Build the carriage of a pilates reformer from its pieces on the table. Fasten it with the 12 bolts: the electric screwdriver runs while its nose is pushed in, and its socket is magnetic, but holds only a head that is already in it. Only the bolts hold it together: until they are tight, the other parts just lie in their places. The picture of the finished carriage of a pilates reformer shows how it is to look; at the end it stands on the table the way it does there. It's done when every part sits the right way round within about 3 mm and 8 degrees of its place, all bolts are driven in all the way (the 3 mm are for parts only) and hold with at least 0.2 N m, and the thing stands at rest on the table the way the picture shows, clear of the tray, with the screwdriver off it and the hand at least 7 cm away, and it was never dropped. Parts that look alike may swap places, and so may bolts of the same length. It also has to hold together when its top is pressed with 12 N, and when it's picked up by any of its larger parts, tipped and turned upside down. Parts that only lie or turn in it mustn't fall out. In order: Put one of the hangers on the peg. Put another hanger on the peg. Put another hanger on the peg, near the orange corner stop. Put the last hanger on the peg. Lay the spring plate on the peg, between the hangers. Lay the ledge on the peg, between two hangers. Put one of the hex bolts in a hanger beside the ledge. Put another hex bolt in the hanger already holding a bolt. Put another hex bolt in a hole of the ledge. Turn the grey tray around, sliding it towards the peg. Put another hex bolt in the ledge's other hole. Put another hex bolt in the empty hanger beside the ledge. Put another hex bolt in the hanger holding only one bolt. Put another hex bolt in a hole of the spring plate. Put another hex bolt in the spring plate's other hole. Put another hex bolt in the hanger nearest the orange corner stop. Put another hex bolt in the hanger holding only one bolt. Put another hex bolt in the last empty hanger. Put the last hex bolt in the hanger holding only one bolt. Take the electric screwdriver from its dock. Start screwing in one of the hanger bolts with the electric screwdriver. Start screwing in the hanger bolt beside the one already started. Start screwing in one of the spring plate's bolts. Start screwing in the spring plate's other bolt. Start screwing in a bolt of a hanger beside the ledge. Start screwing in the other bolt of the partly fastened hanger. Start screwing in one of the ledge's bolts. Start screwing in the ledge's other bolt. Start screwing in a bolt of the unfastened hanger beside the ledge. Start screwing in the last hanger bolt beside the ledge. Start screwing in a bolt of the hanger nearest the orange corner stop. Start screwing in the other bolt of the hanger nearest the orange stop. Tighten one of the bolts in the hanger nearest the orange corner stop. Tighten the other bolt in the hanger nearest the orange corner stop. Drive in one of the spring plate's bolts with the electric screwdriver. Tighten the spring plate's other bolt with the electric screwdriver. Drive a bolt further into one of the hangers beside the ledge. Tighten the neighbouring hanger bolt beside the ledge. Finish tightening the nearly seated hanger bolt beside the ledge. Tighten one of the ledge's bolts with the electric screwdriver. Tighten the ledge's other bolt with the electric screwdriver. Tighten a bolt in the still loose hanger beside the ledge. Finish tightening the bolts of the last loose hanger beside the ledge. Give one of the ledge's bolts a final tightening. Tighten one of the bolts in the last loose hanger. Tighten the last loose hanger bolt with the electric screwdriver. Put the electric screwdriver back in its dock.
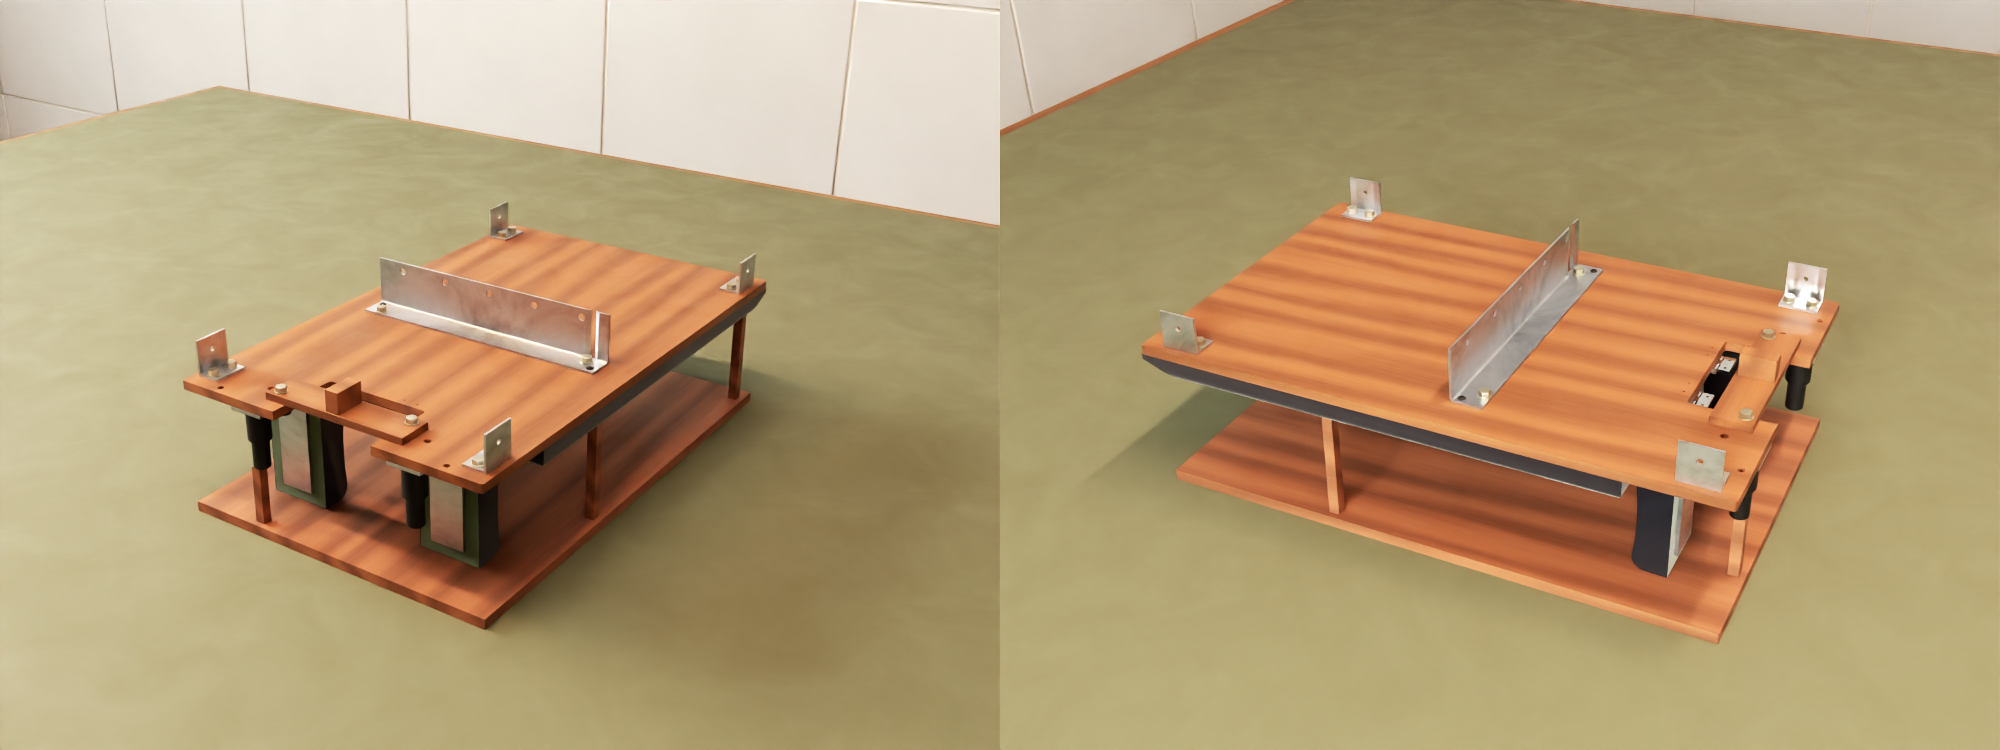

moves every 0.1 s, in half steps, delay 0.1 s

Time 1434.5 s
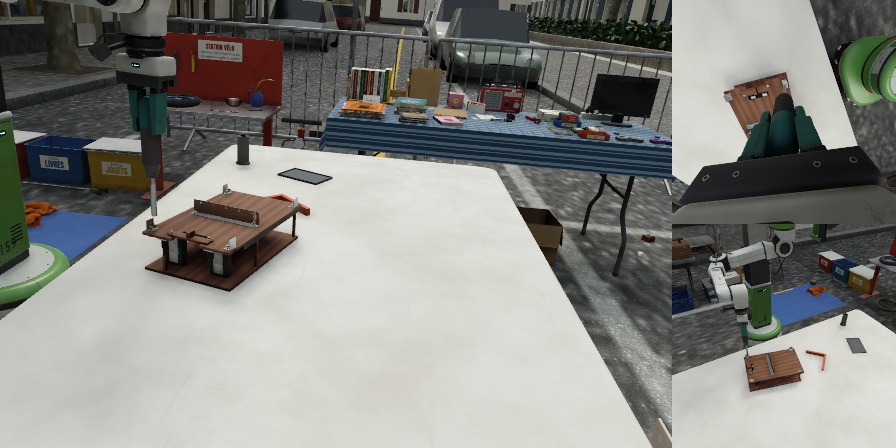C521 R419555502500600500410500543032e338492516

R504500515
hold
hold
hold
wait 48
R499498506496500497500
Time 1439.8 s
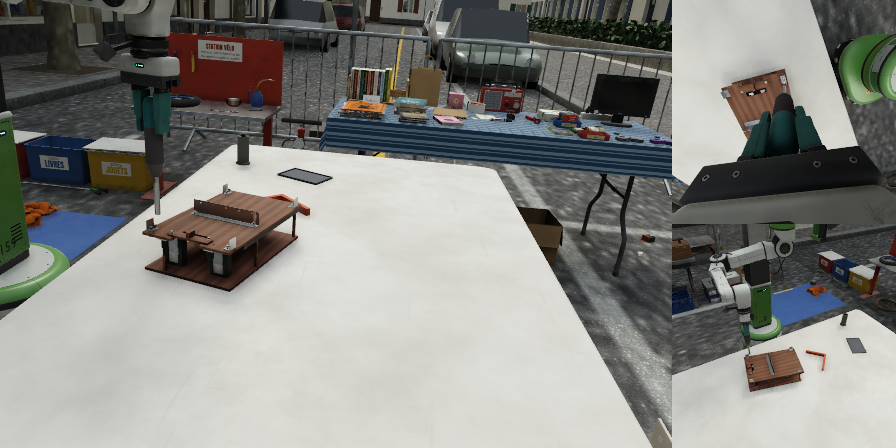C521 R419555504500600500409500543032e338493516

R495500515485500495500e483506505
R492504525476500496500
R492512533474500498500
R495516530480500499500
R497516518490500498500
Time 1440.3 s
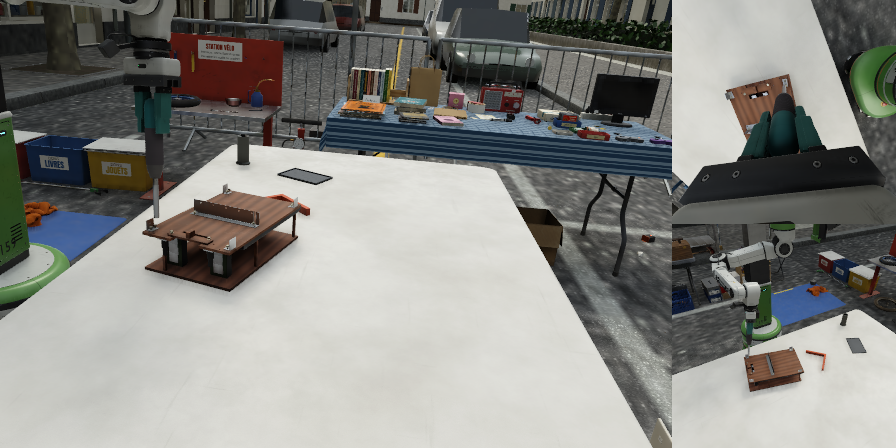C521 R418558510502598482410510542032e334493517

R497512506
R496508501
hold
R498500500
R500500500
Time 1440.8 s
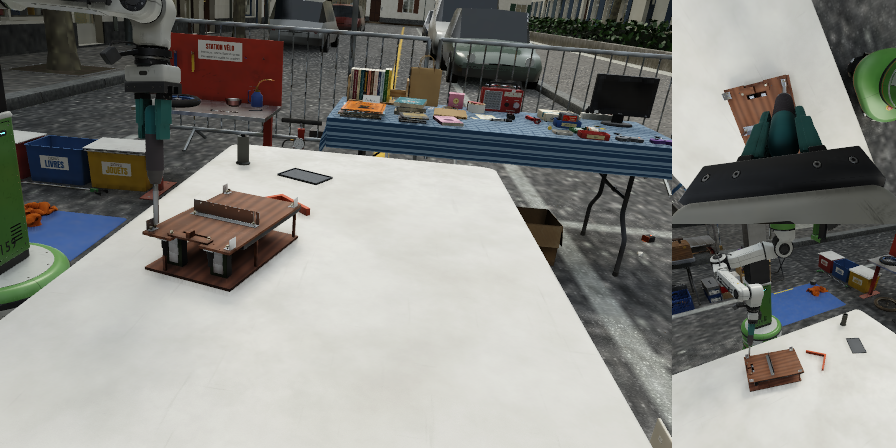C521 R417561511503598480410511541032e334495517

R500500500
hold
hold
hold
hold
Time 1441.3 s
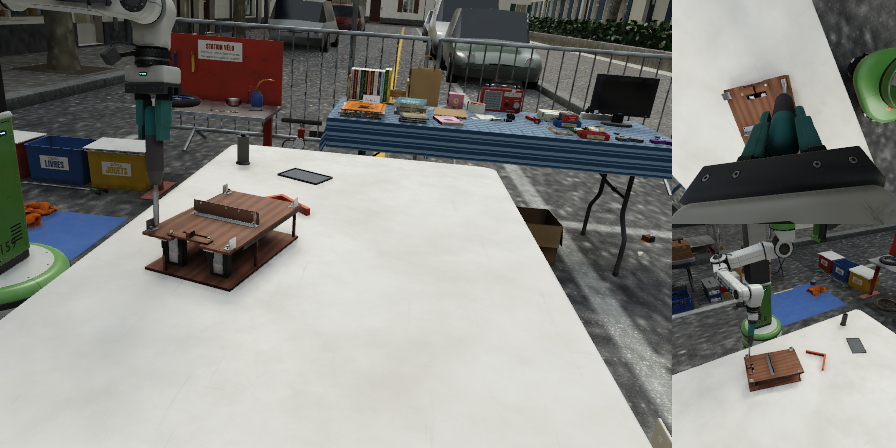C521 R417561511503598480410511541032e334495517

hold
hold
R502496490504500501500
R502496478512500502500
R503496472518500501500
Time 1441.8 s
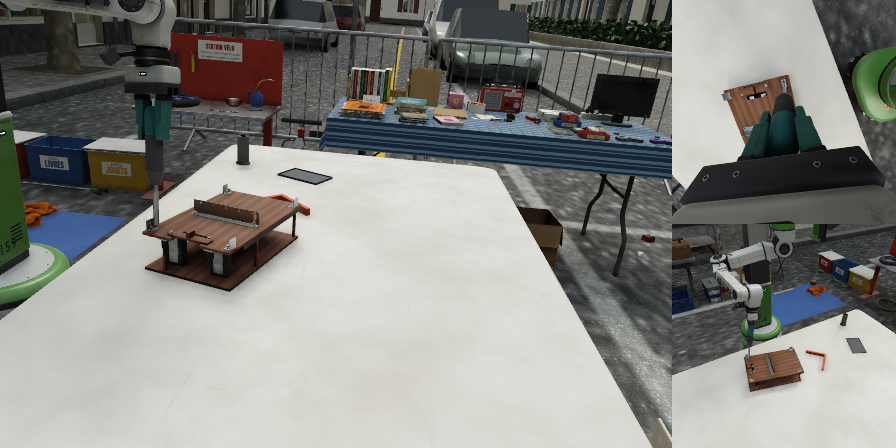C521 R418561510503598483410510542032e334495517

R503496470518500501500
R505498470518500503500
R505498472516500503500
R503498482510500502500
hold
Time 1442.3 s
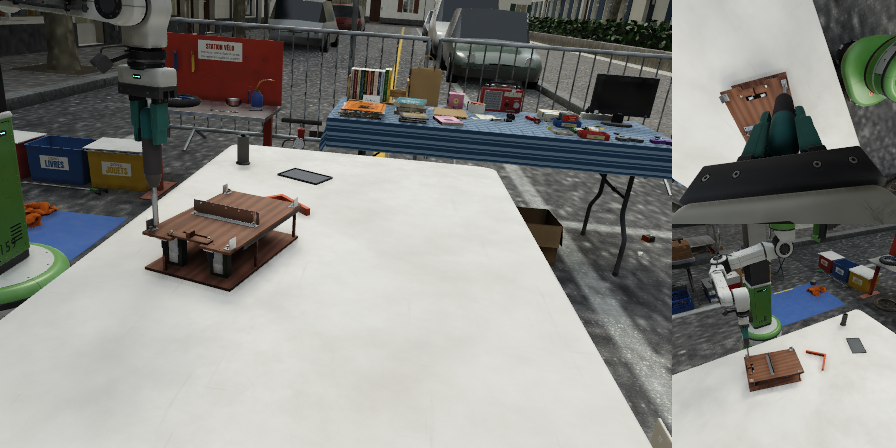C521 R419560503500600499410501543032e337496516

R500496498
R500492498
hold
R500494500
R498496502
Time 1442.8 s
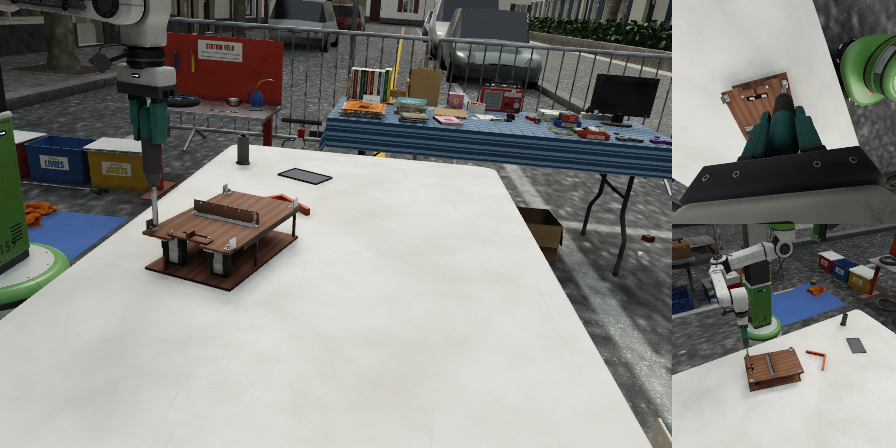C521 R419559502500600500410500543032e337495516

hold
R498498502
R500500500
R500502500
R500502500
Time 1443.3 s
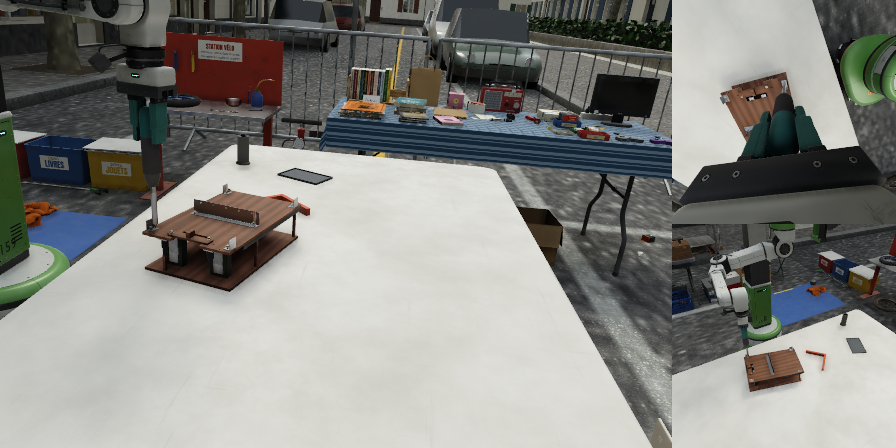C521 R418560502500600500410500543032e337495516

hold
R498500500
hold
R500500500
hold
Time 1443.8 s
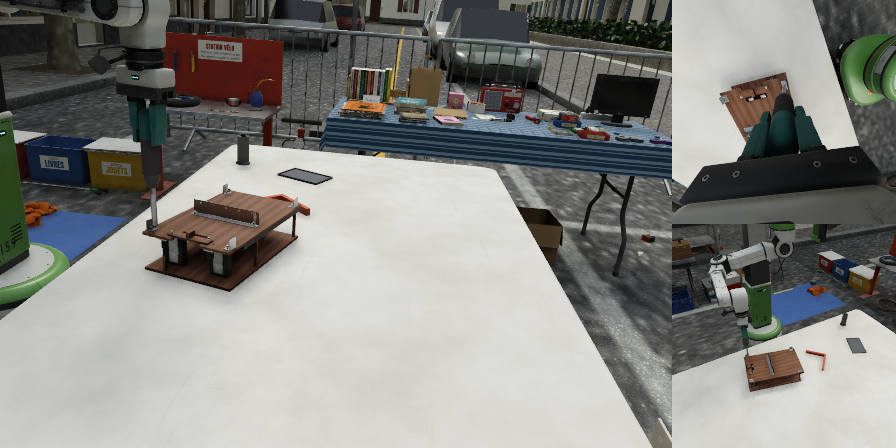C521 R418560502500600500410500543032e337496516

hold
hold
hold
hold
R500500500500486500500
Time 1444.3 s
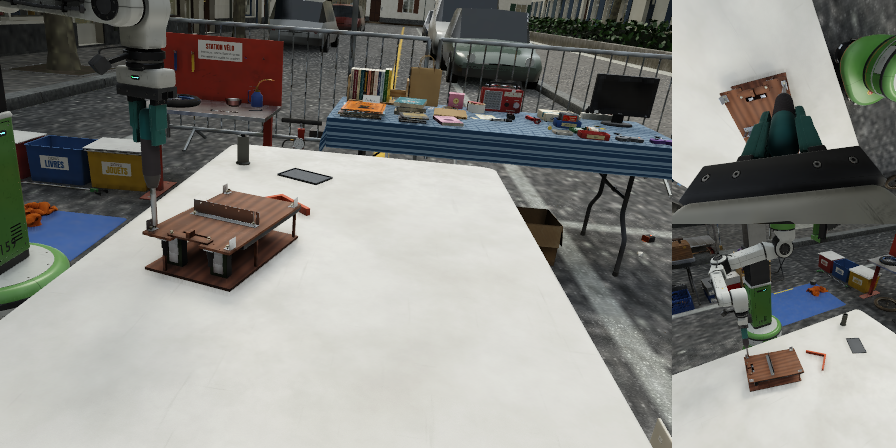C521 R418560502500600500410500543032e337496516

R500500500500450500500
R500500498500420500500
R500500498500408500500
R500500500498436500500
R500498502498508500500
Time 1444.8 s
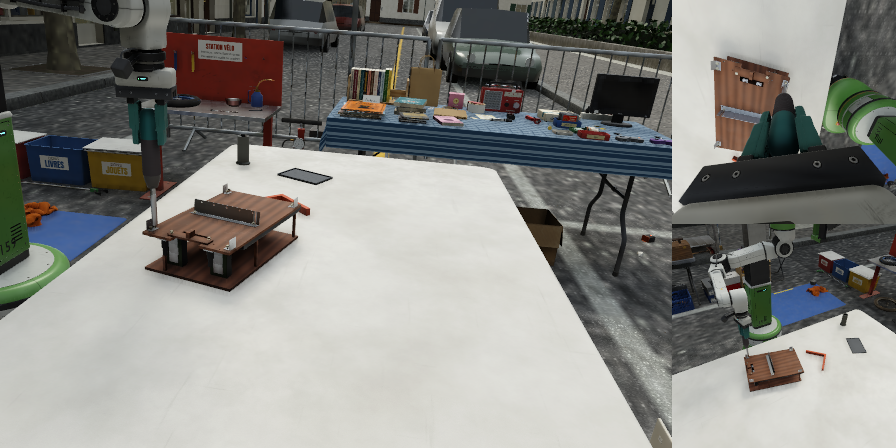C521 R419560502500600502400500493032e338493516

R498498502498568500500
R498498502498590500500e493518507
R496496501498578500500
R496494499500542500500
R498494498500526500500
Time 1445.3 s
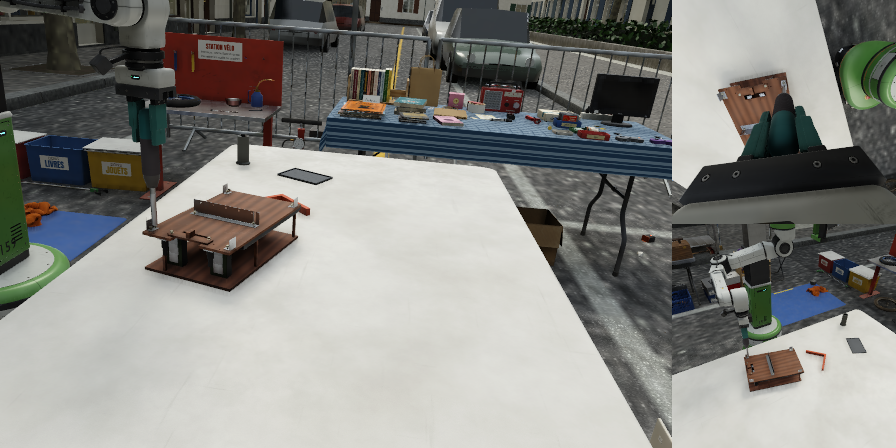C521 R418560502501600500407500537032e337496517

R500494498500550500500
R502498500500566500500
R502500500500542500500
R502502502500498500500
R500500502500450500500
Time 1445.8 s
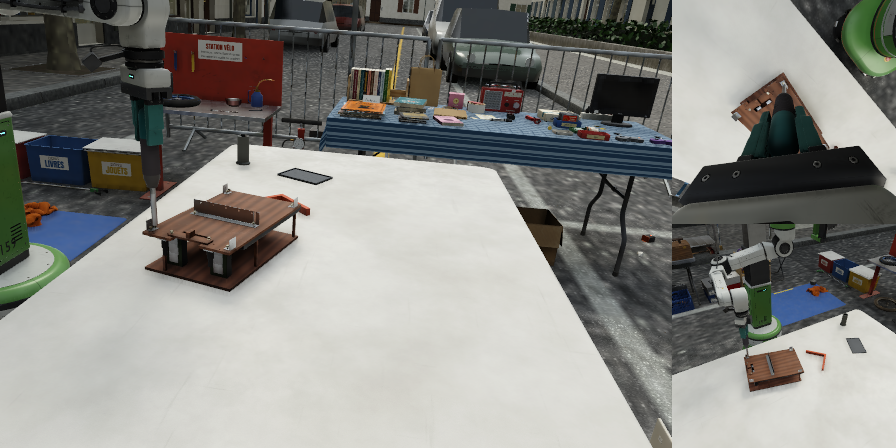C521 R418560502501600500429500570032e337497517

R500498502500434500500
R500496502500458500500
R498494500500502500500
R498494500500550500500
R500496500500566500500
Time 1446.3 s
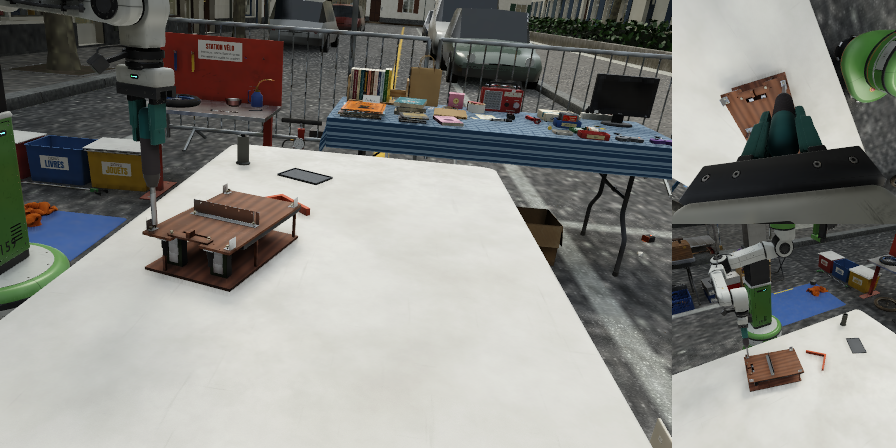C521 R418560502500600500414500551032e337495517

R500500500500540500500
R500502498500498500500
R500500498500452500500
R500500500500434500500
R500500500500458500500
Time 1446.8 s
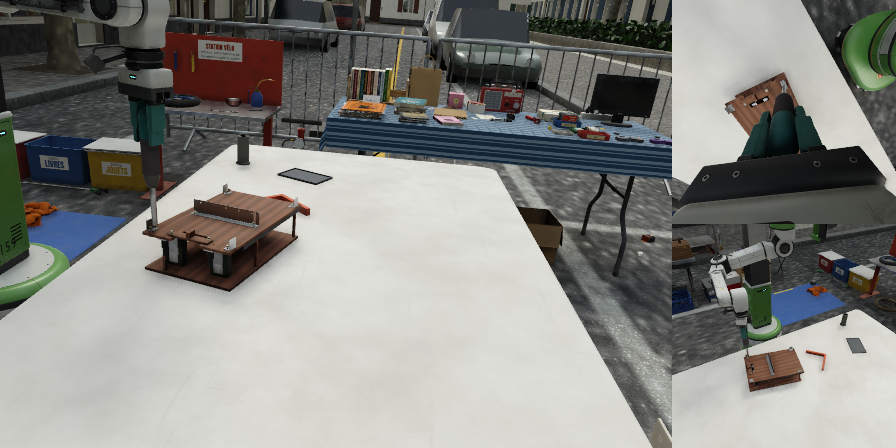C521 R418560502501600500415500552032e337496517

hold
hold
hold
hold
hold
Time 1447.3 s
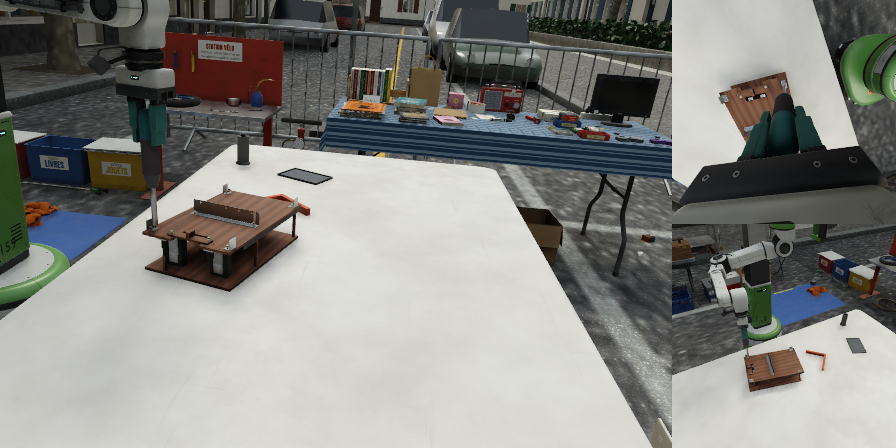C521 R418560502501600501409500542032e337495516

R500498500500498500500
R500498502500468500500
R500498502498432500500e500496498
R498498500498412500500
R498498498500412500500
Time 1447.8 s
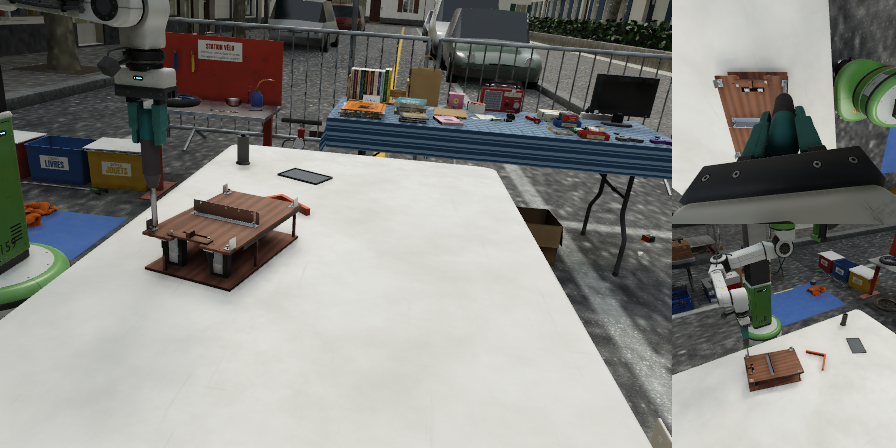C521 R418560502501600501401501510032e337494516

R496498497500470502500
R496498499500544502500
R496500499500584502500
R498500498500590502500
R502496498500562502500
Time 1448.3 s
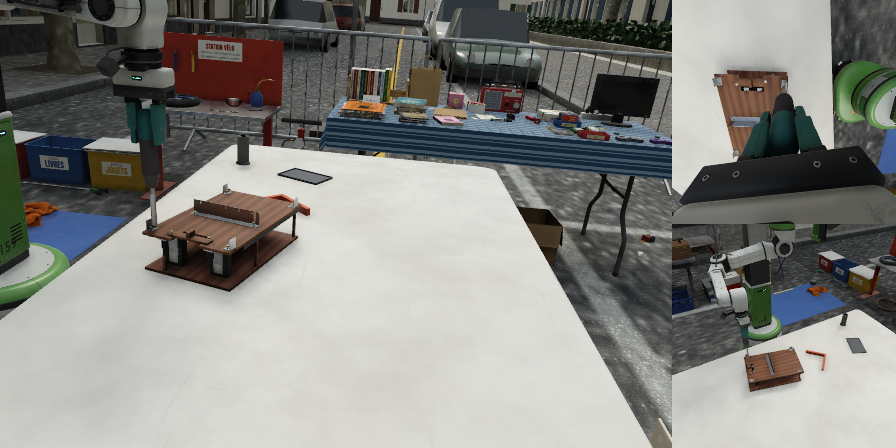C521 R418560502501600501403501524032e336494516

R502494500498526502500
R502494502498536502500e502508502
R500494502500566500500
R500500502500556498500
R498504502500520500500
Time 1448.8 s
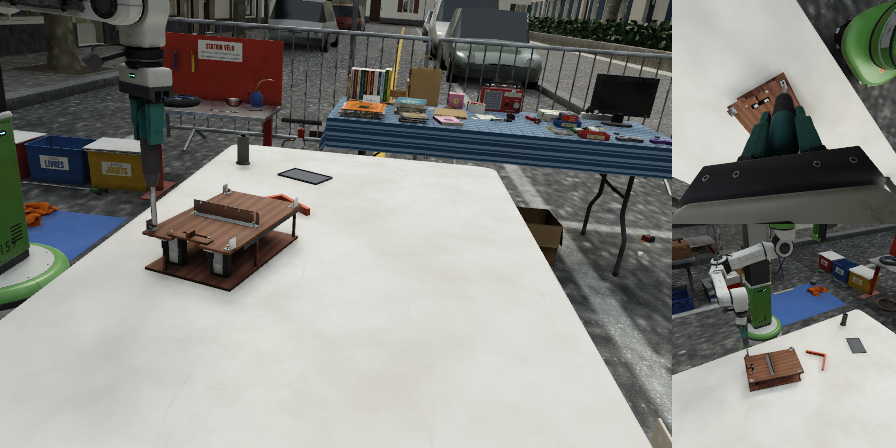C521 R418560502500600500422500563032e337496517

R498502502500472500500
R498500500500434500500
R500496498500444500500
R500494498
R500494500498526502500
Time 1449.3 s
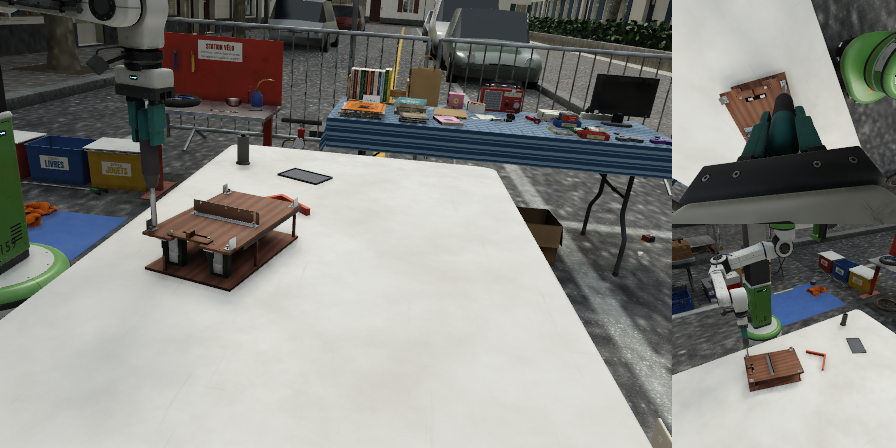C521 R418560502501600501410500544032e336495517

R502496500500566500500
R502498500500558500500
R500502502500522500500
R500502502500472500500
R500500500500434500500
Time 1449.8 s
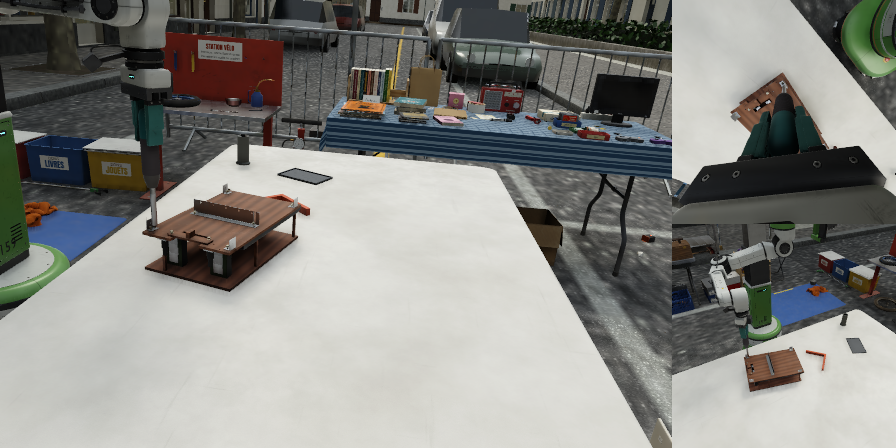C521 R418560502500600500427500568032e337496517

R500500498500444500500
R498500498500476500500
hold
R500500500498500500500
hold
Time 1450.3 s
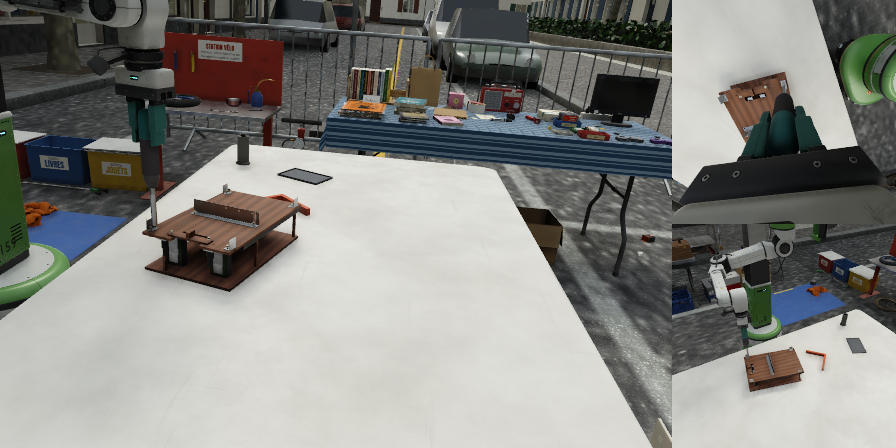C521 R418560502501600501409500542032e337495517

R500500500
hold
hold
hold
hold
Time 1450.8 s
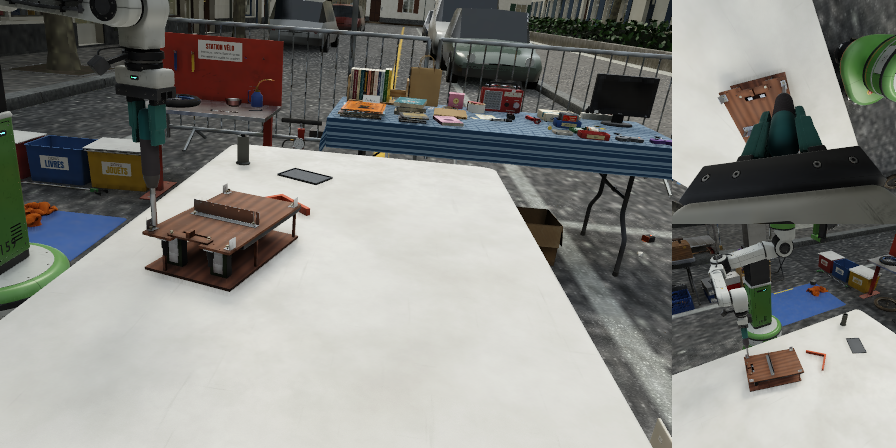C521 R418560502500600501409500542032e337495517

hold
hold
hold
hold
hold
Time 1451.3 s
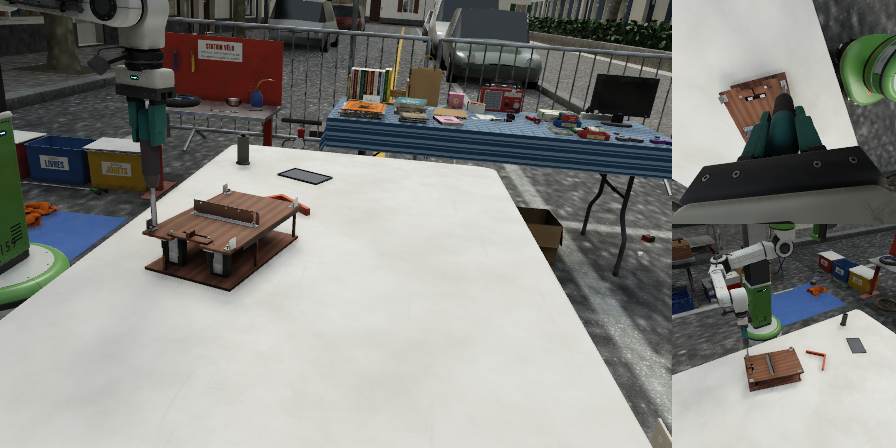C521 R418560502500600501409500542032e337495517

hold
hold
hold
hold
hold
